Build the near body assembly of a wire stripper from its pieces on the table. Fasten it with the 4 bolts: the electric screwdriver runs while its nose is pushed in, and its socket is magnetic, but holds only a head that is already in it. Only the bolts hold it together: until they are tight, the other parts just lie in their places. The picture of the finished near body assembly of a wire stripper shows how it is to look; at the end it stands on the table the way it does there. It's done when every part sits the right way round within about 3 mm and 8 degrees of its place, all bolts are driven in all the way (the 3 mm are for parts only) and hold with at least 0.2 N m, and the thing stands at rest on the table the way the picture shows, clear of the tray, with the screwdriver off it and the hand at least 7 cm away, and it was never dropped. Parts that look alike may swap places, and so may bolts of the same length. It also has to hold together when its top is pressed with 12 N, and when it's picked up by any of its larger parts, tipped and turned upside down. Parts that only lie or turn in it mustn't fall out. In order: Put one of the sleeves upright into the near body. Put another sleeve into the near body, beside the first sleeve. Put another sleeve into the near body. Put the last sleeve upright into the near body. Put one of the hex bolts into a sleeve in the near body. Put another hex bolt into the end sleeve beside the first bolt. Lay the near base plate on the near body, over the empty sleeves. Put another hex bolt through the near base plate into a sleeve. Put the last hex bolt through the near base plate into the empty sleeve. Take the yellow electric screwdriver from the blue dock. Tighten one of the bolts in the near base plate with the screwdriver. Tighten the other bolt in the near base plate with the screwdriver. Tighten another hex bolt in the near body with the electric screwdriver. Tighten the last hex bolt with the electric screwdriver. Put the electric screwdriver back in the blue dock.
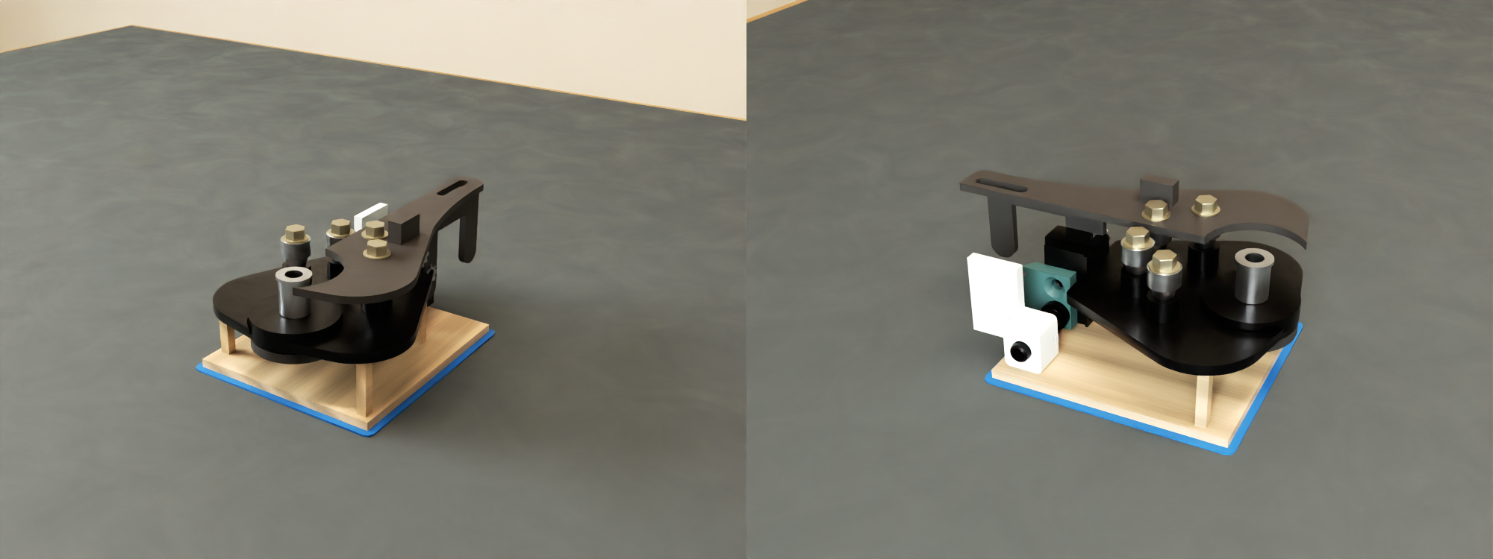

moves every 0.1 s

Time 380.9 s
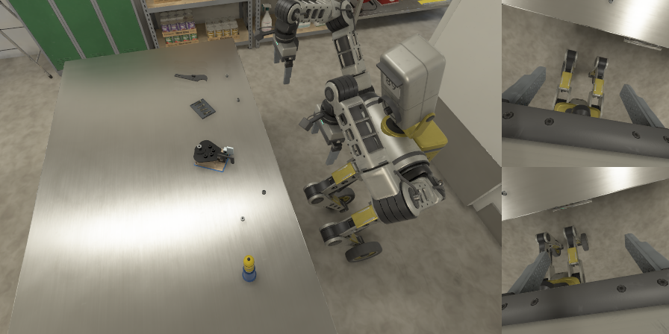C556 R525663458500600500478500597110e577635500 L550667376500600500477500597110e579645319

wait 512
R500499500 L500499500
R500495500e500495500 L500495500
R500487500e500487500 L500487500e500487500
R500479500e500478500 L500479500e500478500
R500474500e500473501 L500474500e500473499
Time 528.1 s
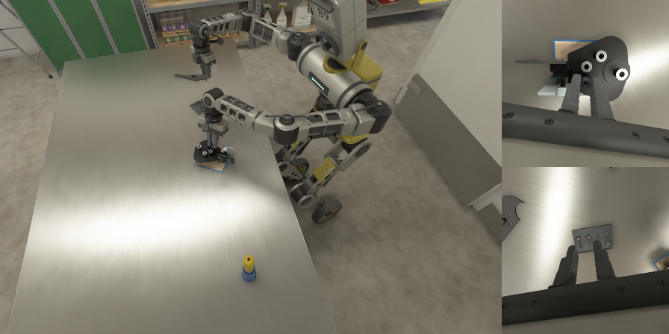C556 R447706509500600500567500426023e493672561 L457727425488597477412500547016e525671398

L499511502
L500505500
hold
hold
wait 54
L500501500
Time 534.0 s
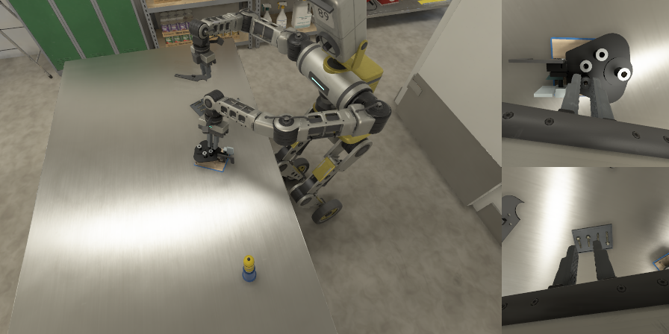C556 R447706509500600500567500426023e493672561 L457729425488597478412500547016e525673399

L500503500
L500504500
L500504500
hold
L499502500
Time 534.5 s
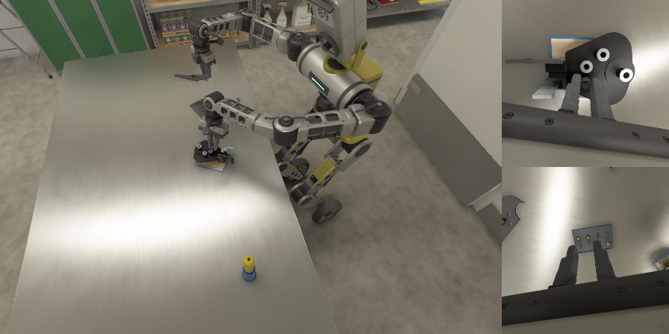C556 R447706509500600500567500426023e493672561 L457731425488597478412500547016e525674399

hold
hold
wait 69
R501501500499500501505 L500501500500500500514
R504504500497498503500 L500501500500500500508
R510509501494495506500 L500500500
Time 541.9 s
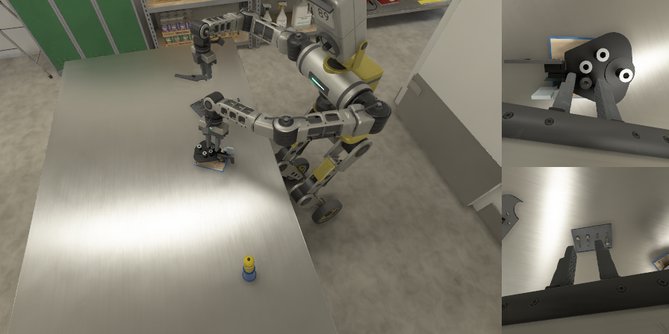C556 R448707509498600498568500427028e495672562 L457731425488597477412500547030e525674399

R518516503489491510500
R526521504484488514500
R531524504481485515500e569485539
R533526503479484515500 L500498500e500496500
R533527503477484514500e572485521 L500493501
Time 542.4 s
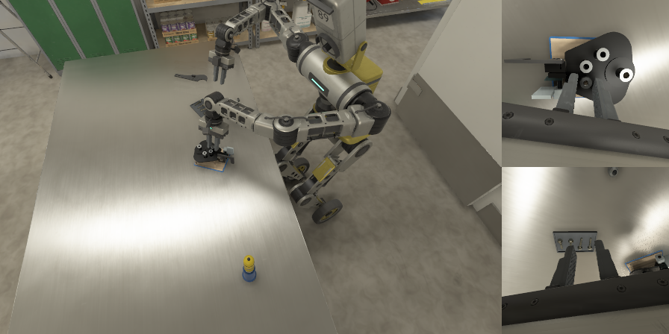C556 R461718511479592468583500444028e524667580 L457731425488597478412500547024e525674399

R533525503476484513500 L503487499
R530523503476485512500 L509482492
R527526504478486510500 L515482483501500499500e507493471
R524526504478487508500 L521481474
R523526503479487507500 L527482467501500499500
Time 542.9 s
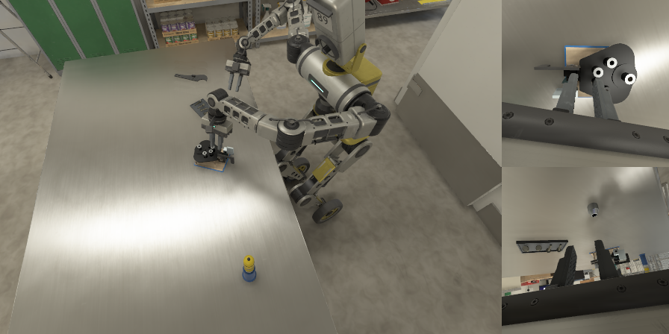C556 R477732512476566428595499468028e550672583 L463722419488597478412500547024e528668388

R516521501483489506500 L530484462501500499500
R509516500489492504500 L531488460502500499500
R504509500495496501500 L532490459
L532491459501499498500
L532491459501499498500
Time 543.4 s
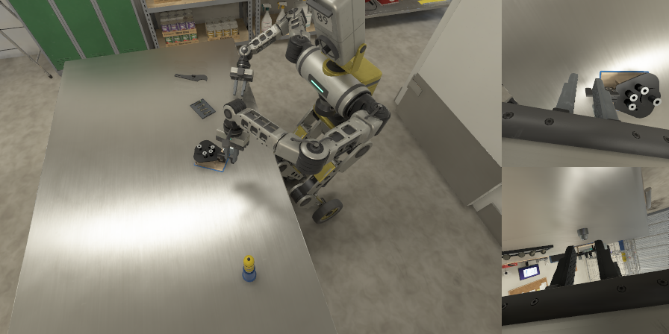C556 R482739513482550415598500479028e553682583 L479715398489597480412499547024e542664363

L532491458502500498500
L532490458
L532490459501500499500
L532489460501500499500
L532489460501500498500
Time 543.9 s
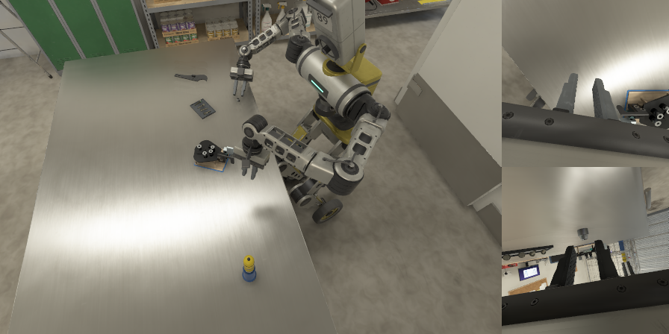C556 R482739513482550415598499479028e553682583 L496710376490598483412499547024e562663346

L529490463
L526492467501500499500
L519495475
L512497484
L505498493
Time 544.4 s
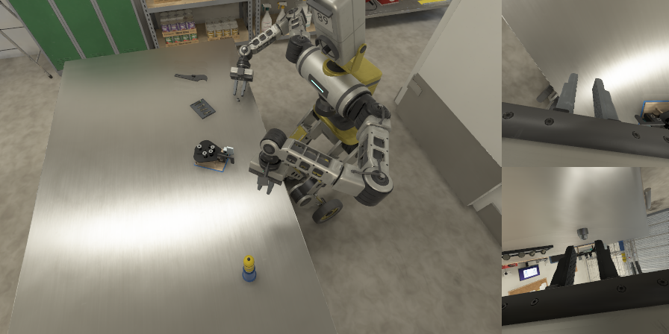C556 R482739513482550415598499479028e553682583 L508706360491598485412500547024e578664340

L502499498
hold
hold
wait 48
R500502499
R499507496
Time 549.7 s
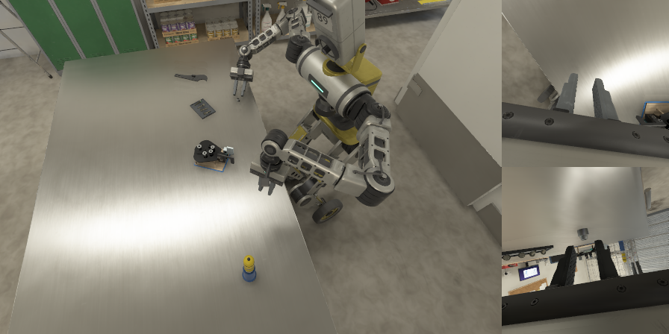C556 R482739513482550415598499479028e553682583 L509706360492598484412500547024e578664340

R499510494
R499509494499499501500
R499507496
R500506498500500500500
R500504500
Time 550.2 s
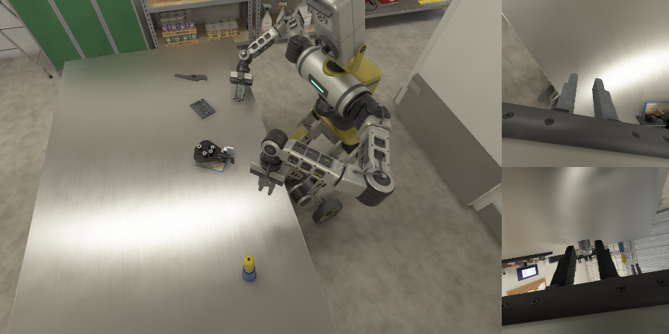C556 R481743510482550415598500480028e550684583 L509706360492598484412500547024e578664340

hold
R500500500500500500472
hold
hold
hold
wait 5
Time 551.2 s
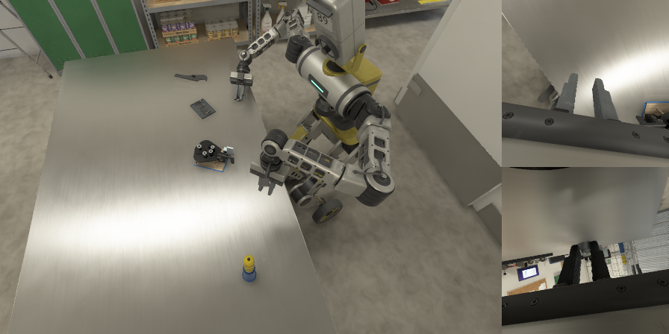C556 R481744510482550415598500479015e550684583 L509706360492598484412500547024e578664340

Re485478503
R500500500501500500500
R500500499506500499500
R500498499510500498500
R500498499515500497500
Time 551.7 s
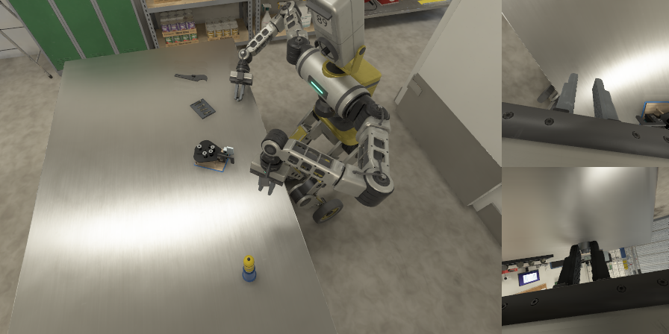C556 R481743510483556419598500480015e545675583 L509706360491598484412500547024e578665340

R499499499518500496500
R500499499519500496500
R500499499518500496500
R500499499518500496500
R500499499519500496500
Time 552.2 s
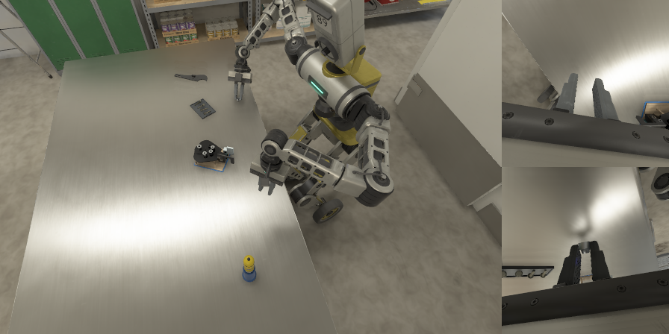C556 R481743510489581442598500480015e535661581 L509706360492598484412500547024e578665340

R500499500519500496500
R499500500519500496500
R499500500519501496500
R499500500519501497500
R500501500518500497500
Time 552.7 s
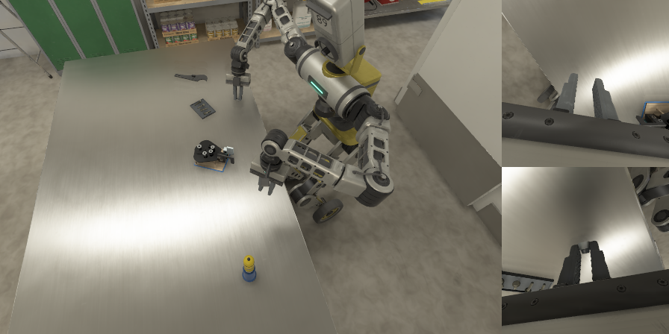C556 R481743509495596474598500480015e523662578 L509706360492598484412500547024e578665340

R500501500519500496500
R500501500519500496500
R500501501519500496500
R500502501519500496500
R500502500519500496500
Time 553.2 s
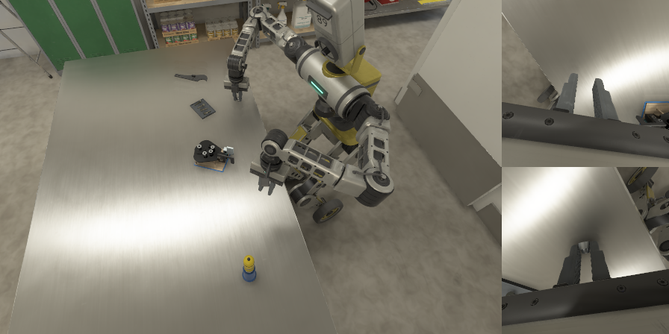C556 R481743510502600508598500480015e506677572 L509706360492598484412500547024e578665340

R500502500519500496500
R500501501519500496500
R501502501519500496500
R501503500518500497500
R500503500515500498500
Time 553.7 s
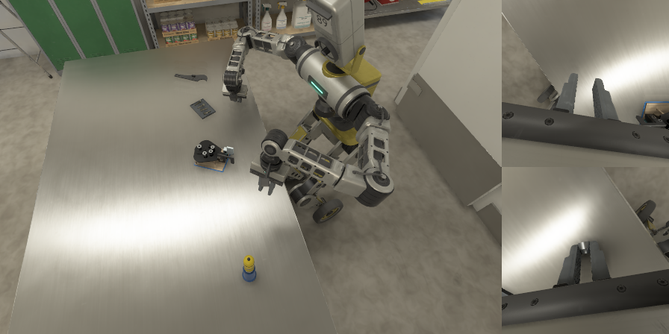C556 R481744510509592537598499480015e493692558 L509706360492598484412500547024e578665340

R500502501510500498500
R500501501505500499500
R500500500502500499514
R500501500500500500511
R500501500
